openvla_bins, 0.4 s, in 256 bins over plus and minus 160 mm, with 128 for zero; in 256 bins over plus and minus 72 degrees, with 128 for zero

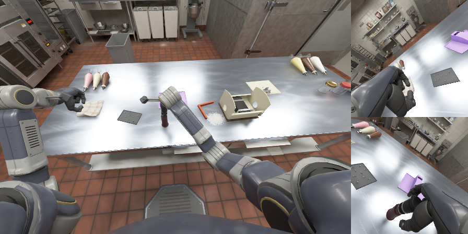R -64 -40 666, -9 59 80, -9 -81 58, 64, tips 15 7 125, 24 86 125, 6 86 125, -10 41 65, -21 39 60. L -430 -51 547, -1 48 88, 7 88 -47, 3, tips 18 -34 106, 18 -60 108, 6 -44 74, -10 -40 66, -21 -39 60. Base. Camera 672, 0 -59 -80

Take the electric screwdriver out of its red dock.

125 140 145 128 128 128 169 128 128 128 128 128 128 128 128 128 128 128 128 128 128 128 128 128 128 128 128 128 9 128 128 128 128 128 128 128 128 128 128 128 128 128 128 128 128 128 128
